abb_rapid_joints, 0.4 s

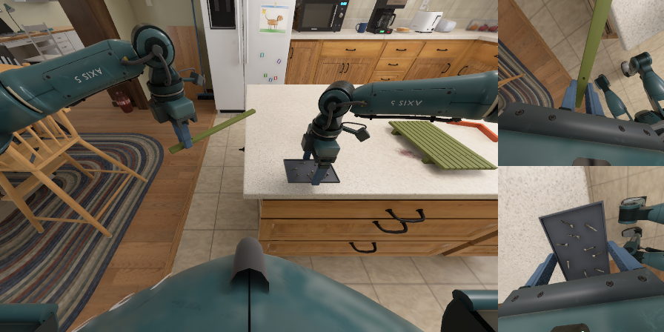R joints 111 41 -116 103 -78 76 147, 461 -186 82, 1 -1 -100, -100 0 -1, 96. L joints 96 39 -80 97 -84 103 13, 471 171 171, 0 0 -100, -71 -70 0, 17. Torso joints 268. Base. Head 0 45. Camera 111 1 438, 71 0 -71, 0 -100 0
T_ROB_R: MoveAbsJ [110.6,41.0,-115.6,102.9,-77.6,75.7,146.9], vmax, fine, tool0;
T_ROB_R: g_MoveTo 95.8;
T_ROB_L: MoveAbsJ [95.9,39.3,-80.3,96.9,-83.9,102.7,13.3], vmax, fine, tool0;
T_ROB_L: g_MoveTo 16.8;
Set_torso [267.6];
Set_base [0.0,0.0,0.0];
Set_head [0.1,44.9];

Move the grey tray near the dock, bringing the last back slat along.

T_ROB_R: MoveAbsJ [110.9,41.0,-115.5,103.1,-77.4,76.0,147.0], vmax, fine, tool0;
T_ROB_R: g_MoveTo 85.9;
T_ROB_L: MoveAbsJ [95.9,39.5,-80.3,97.2,-83.9,102.6,13.4], vmax, fine, tool0;
T_ROB_L: g_MoveTo 0.4;
Set_base [19.8,-57.1,0.0];
Set_head [-0.1,44.9];
